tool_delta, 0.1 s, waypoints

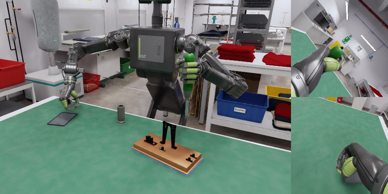R -362 496 1104, 41 91 -10, -50 13 -85, 0, tips 17 38 106, 19 52 108, 7 44 71, -10 40 63, -21 40 56. L 96 181 750, -89 -6 -46, -46 13 88, 0, tips 35 -63 103, 20 -36 70, 5 -34 70, -9 -31 65, -22 -30 63. Base. Camera 562, 0 36 93, 100 -1 0

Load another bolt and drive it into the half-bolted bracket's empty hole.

R518496500504509497500t500501499i500498499m500500500r500500500l500500500 L520515510497499500500t499498499i501492486m501488489r498487489l500490485 B500500500
